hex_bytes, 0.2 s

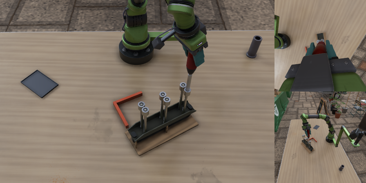R 162 600 623, 30 94 16, 49 0 -87, 38. Camera 956, -1 78 63, 100 2 0

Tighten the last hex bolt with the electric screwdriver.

80080F809800800800B18
